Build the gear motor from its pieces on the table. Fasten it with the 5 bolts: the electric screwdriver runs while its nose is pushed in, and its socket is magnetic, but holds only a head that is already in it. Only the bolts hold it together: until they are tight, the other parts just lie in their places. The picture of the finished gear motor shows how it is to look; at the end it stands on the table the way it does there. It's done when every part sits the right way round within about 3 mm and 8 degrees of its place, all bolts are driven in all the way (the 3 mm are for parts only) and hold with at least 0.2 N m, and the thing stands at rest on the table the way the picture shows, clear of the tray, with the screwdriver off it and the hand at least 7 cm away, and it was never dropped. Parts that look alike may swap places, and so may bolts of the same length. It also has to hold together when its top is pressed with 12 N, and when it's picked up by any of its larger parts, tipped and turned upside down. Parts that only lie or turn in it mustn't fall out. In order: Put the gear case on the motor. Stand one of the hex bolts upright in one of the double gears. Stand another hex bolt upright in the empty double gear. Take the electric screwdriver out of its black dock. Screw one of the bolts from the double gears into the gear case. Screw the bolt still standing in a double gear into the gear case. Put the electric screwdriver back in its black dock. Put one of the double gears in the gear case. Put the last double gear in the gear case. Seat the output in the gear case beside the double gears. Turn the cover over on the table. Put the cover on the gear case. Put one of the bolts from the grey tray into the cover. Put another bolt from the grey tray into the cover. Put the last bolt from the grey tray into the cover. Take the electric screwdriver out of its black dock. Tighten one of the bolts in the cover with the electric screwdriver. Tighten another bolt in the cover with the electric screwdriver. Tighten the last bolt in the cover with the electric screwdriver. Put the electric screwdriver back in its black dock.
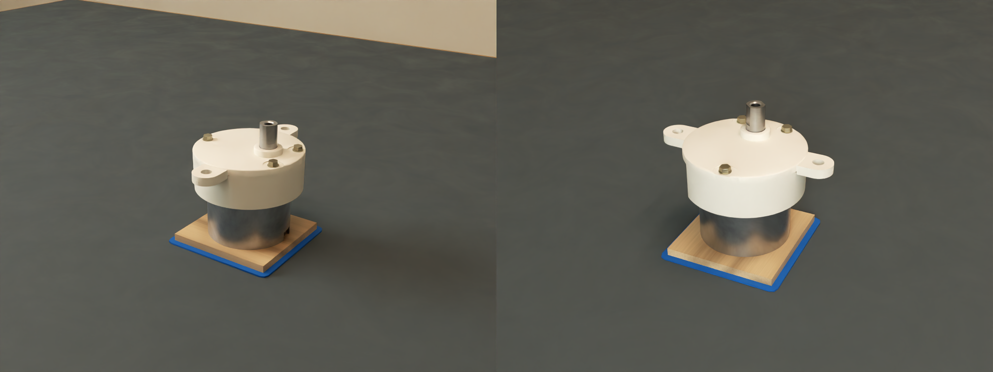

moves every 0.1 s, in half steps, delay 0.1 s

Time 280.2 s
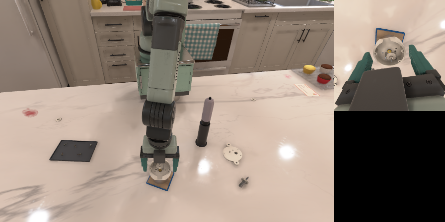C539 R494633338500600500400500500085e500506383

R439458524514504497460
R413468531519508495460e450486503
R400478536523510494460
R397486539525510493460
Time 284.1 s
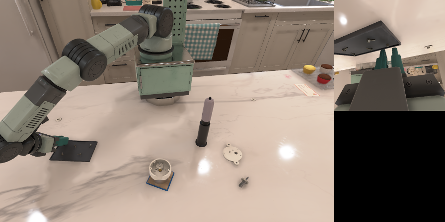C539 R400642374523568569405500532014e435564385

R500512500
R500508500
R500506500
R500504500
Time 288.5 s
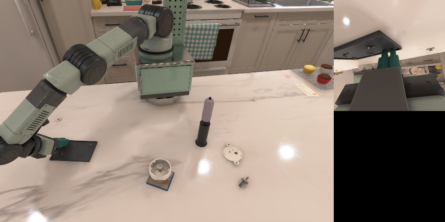C539 R400644374525568569406500534006e434567387

R492466503496502508500
R482474509492506513500
R475480513486508520500
R472486516482510526500
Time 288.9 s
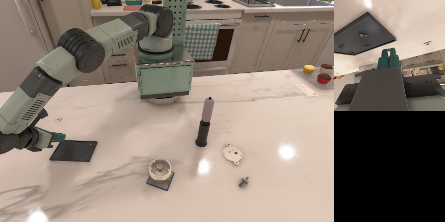C539 R397639375522573565407495537006e436555384

R471486519479512529500e521414494
R470490522479512529500
R468492524479512529500
R471494525478512527500
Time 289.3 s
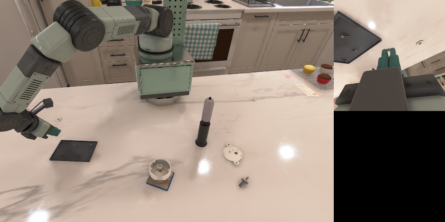C539 R390636381509586550414481548006e440535384

R472494527478514527500
R473494527478514527500
R474496528478514527500
R477496530477514525500
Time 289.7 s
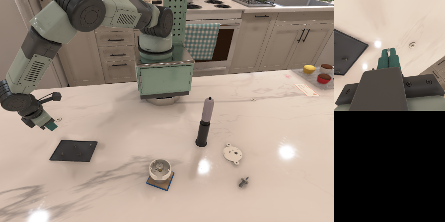C539 R385635386497593536423475559006e441525386

R480496533477516523500
R482498532477514523500
R484500533475514524500
R487500534474514522500
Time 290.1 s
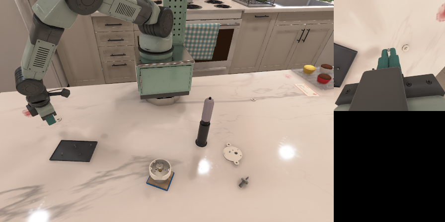C539 R381635393482596520435473571006e441516390

R489502534474516522500
R491502535474516522500
R493504534473514520500
R496504536473514520500
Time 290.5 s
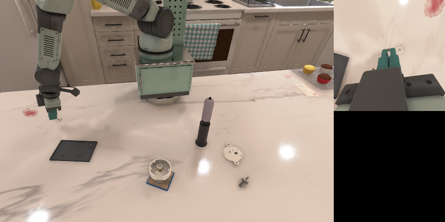C539 R378635402466594503450480584006e432506404

R498506535473514520500
R497508533473512518500
R498512529474510516500
R500516523479508512500
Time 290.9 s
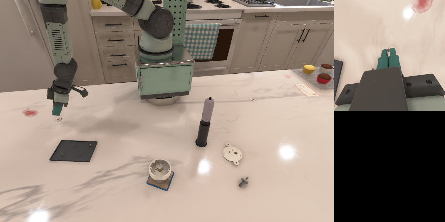C539 R378637408455589490459489591006e421505418

R501524515488506509500
R501530508495504504500
R501522502
R500510500
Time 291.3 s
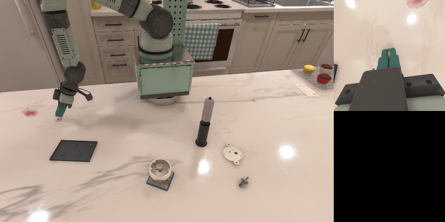C539 R378642411450585485463494593006e413510426

R500502500
hold
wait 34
R500502500
R499506498
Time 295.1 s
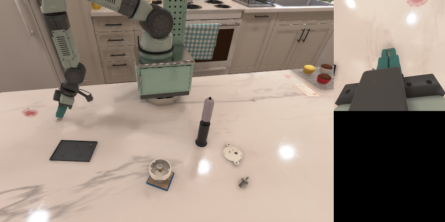C539 R378643411450585485463494593006e412511426

R499508498
R500508500
R500506500
R500504500
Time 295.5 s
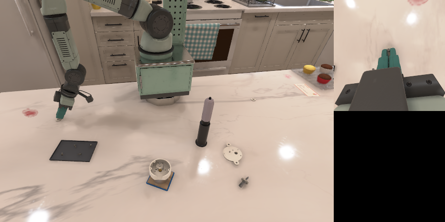C539 R378644411450585485463494593006e412513426

R500504500
R500504500
R500504500
hold
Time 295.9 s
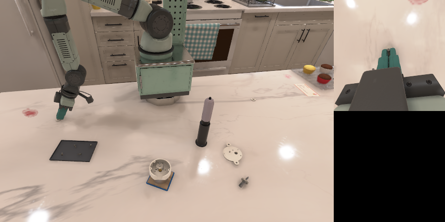C539 R378645410450585485463494593006e411514426

hold
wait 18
R500502500
R500504500
hold
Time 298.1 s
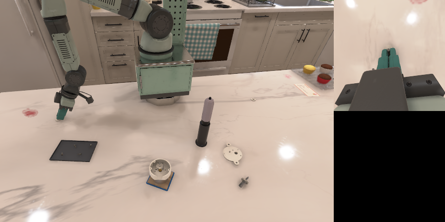C539 R378646411450585485463494593006e411514425

R500502500498500501515
R500500500498500501507
hold
hold
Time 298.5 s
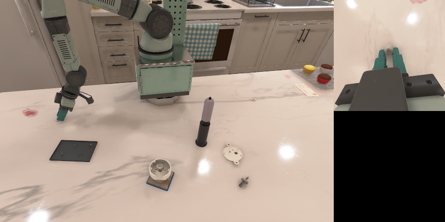C539 R378646411450585485463495593013e410515426

hold
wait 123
R500490500
R502474499
R505458492
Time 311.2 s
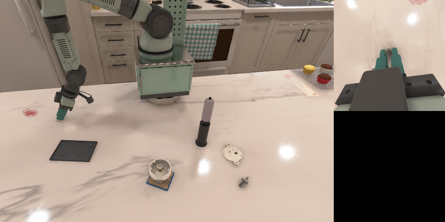C539 R378643410450585485463495593013e412512426

R513450478501504502500
R528450460499510504503
R544460439498516507500e561468438
R556468425497518510500
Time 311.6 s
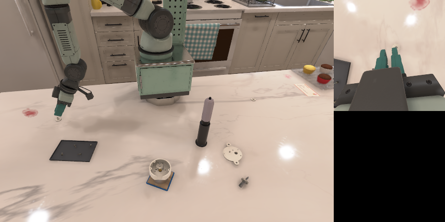C539 R384633402446583488469495595016e422503418

R561476421498518511500
R561486423498518511500
R563492420496518512500
R561498421496518512500e567516433
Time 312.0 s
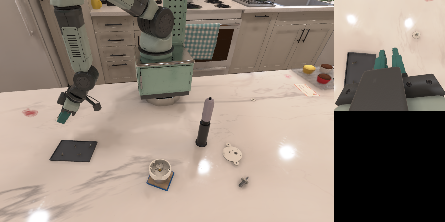C539 R395629388439579493481495598016e434502405

R562502418496518512500
R560510423494518513500
R561518423494516513500
R554528432496514512500
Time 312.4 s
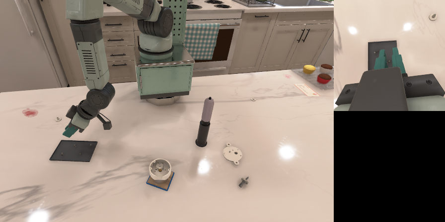C539 R410631369430572499496498600016e452510388

R542540446495512510500
R525542470496508506500e513554470
R512538485
R502526495
